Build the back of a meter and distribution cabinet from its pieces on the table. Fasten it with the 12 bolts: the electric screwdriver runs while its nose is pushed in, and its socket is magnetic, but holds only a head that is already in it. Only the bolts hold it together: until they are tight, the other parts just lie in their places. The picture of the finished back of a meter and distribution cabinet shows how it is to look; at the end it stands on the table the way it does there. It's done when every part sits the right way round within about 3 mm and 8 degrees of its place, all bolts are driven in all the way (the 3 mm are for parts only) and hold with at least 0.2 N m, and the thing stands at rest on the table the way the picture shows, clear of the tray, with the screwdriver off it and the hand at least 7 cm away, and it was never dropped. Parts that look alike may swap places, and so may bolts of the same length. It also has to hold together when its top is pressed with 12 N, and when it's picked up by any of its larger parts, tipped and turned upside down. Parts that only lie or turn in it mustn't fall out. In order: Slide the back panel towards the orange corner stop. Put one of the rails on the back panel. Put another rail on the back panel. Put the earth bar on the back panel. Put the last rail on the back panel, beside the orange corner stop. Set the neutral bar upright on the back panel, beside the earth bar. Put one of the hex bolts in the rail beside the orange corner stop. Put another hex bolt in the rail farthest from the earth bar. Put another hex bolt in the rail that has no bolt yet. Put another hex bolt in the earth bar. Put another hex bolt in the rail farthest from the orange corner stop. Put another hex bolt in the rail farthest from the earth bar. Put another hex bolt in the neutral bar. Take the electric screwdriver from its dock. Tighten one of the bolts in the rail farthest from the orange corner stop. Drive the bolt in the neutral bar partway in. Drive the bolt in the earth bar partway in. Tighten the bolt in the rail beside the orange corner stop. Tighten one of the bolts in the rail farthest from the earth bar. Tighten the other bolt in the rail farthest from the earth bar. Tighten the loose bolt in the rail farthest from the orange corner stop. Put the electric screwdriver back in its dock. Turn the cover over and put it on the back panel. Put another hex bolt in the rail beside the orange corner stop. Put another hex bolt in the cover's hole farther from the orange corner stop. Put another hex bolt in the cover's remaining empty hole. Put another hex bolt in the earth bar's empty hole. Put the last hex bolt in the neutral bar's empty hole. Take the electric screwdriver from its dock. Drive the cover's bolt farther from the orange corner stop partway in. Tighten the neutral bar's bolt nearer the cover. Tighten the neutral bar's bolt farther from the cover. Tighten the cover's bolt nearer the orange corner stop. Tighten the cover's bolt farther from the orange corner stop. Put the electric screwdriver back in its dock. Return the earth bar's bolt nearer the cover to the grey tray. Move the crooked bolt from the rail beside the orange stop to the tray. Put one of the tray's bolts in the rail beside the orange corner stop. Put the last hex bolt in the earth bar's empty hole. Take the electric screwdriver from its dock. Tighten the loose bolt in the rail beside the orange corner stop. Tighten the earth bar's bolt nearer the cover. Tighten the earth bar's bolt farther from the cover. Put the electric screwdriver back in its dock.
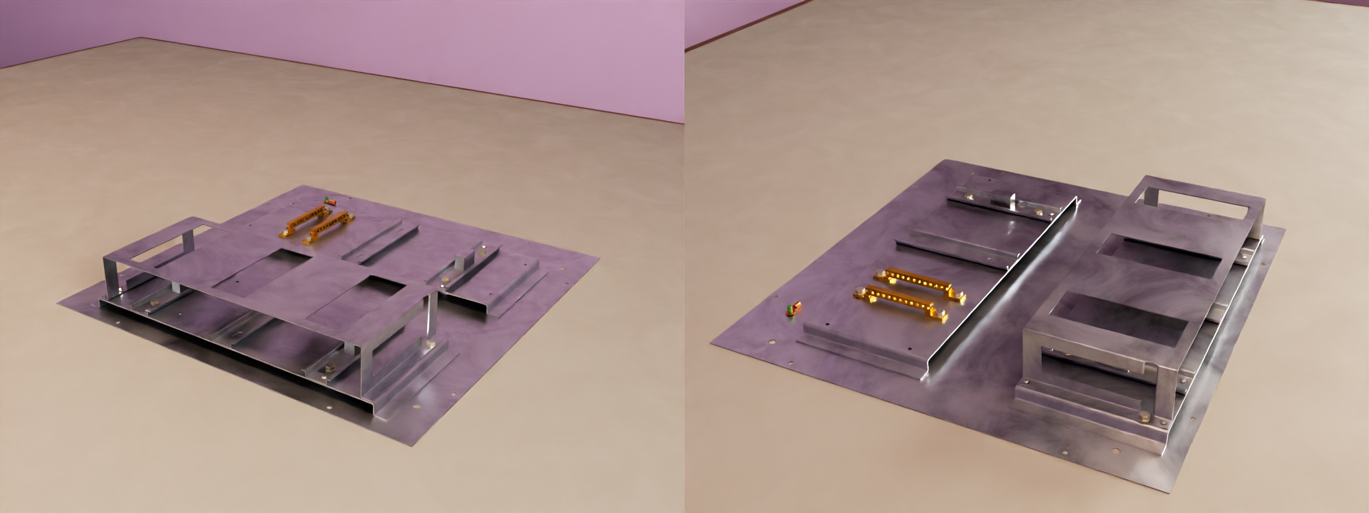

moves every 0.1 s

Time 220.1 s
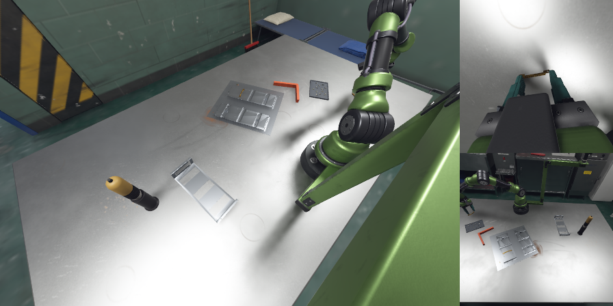C559 R664628418500600500518500402053e604537383

R499500502
R499501504
R499502504
R498503501
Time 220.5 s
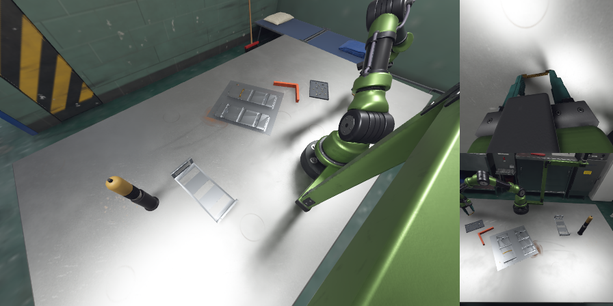C559 R664629419500600500518500402053e604537384

R498504500
R498504500
R499504500
R499503501
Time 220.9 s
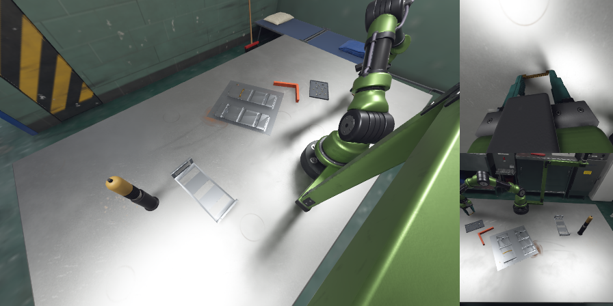C559 R663630419500600500518500402053e603538384

R500503500
R500503500
R500503500
R500504500
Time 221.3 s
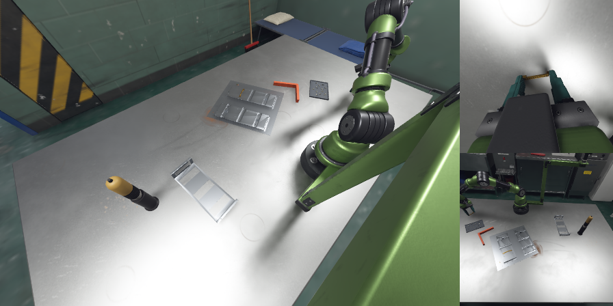C559 R664631419500600500518500402053e603538384

R501504500
R501503500
R502503501
R503503501
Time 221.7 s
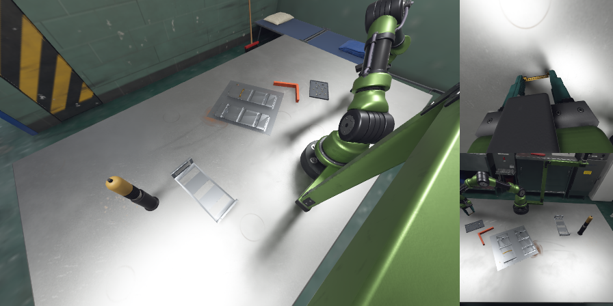C559 R665631419500600500518500402053e604539385

R503504501
R502503501
R501503501
R503501500
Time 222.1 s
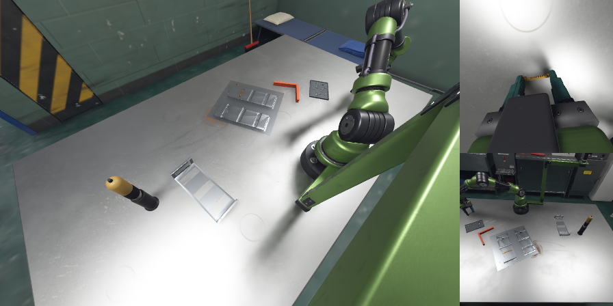C559 R666632420500600500518500402053e605540385

R504501500
R504501500
R503501500
R503501500
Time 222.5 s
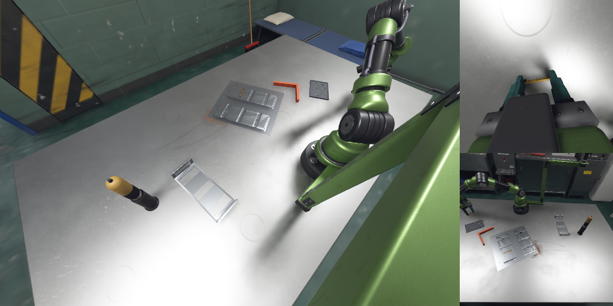C559 R667632420500600500518500402053e606541385

hold
R501500500
R500498500
R500495500
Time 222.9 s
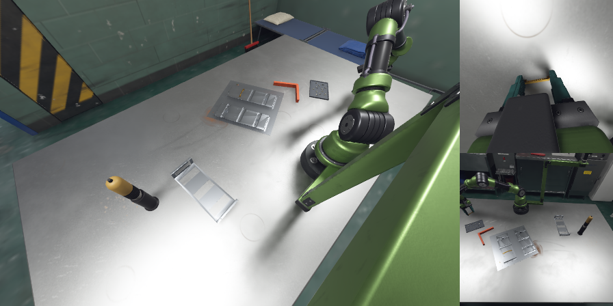C559 R667632420500600500518500402053e607541385

R499492500
R497491500
R497492500
R499495500
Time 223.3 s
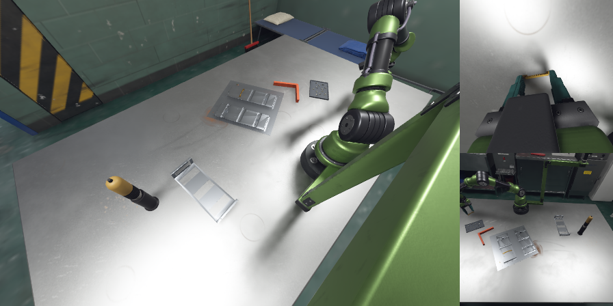C559 R667628420500600500518500402053e606539384

R499498500
hold
R500500500
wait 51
R500500500500500500467
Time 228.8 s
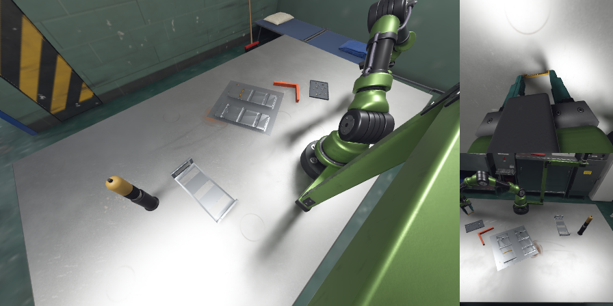C559 R666628420500600500518500402053e605538384

R500500500500503500500
R500500500500506500500e496503503
R500500500500513500500
R500500499500521500500
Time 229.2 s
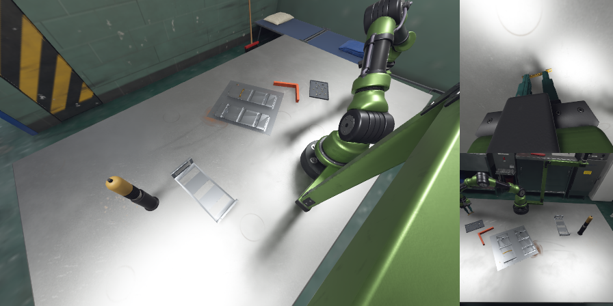C559 R666628420500600500503500400020e604539385

R500501499500527500500
R500501500500532500500
R500500500500534500500
R500501500500534500500
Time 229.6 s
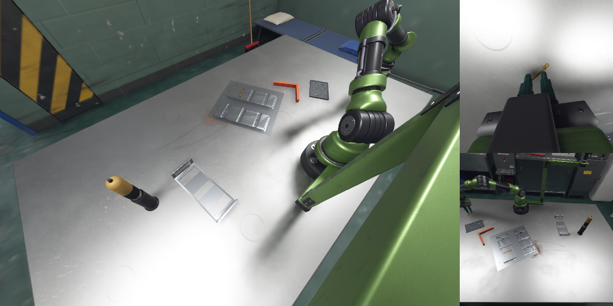C559 R666628420500600500461500408020e602543387

R500501500500535500500
R500501500500535500500
R500501500500534500500
R500501499500534500500e492513507
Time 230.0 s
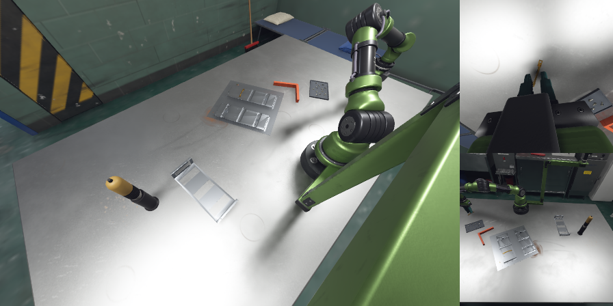C559 R666629420500600500416500446020e599547390

R500500500500531500500
R500500501500526500500
R501500500500519500500
R500500500500512500500
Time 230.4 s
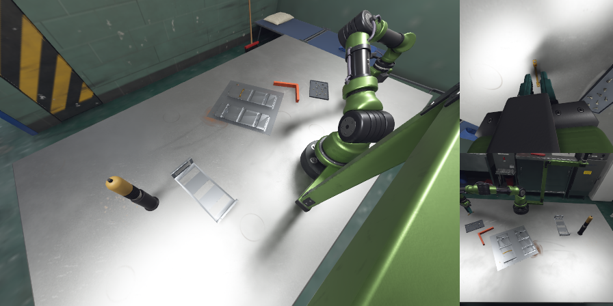C559 R667629420499600500402500479020e597551392

hold
R500500500500501500500
hold
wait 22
R500503500
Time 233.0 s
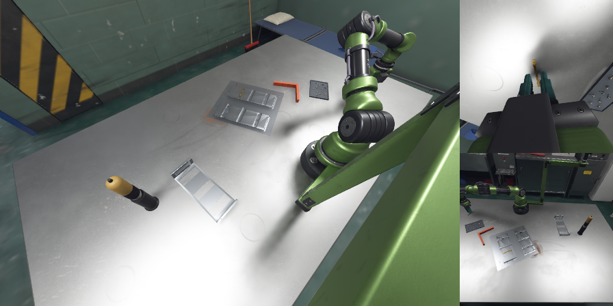C559 R666629420500600500402500481020e597552392

R500508500
R500510500
R500509500
R500506500500501499500
